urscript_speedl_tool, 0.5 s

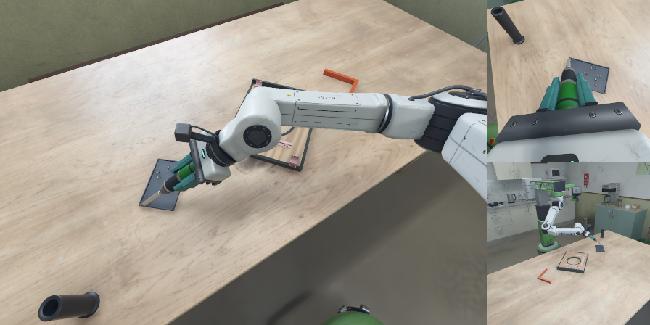R -140 432 217, -74 66 -12, -27 -13 95, 31. Base. Head -31 59. Camera 557, 0 86 51, 100 0 0

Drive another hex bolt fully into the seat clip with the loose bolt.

speedl(in_tool([-0.061, -0.007, 0.005, -0.12, 0.30, -0.76]), a=5)
rq_move(254)
set_base([0.000, 0.000, 0.000])
set_head([0.00, 0.00])
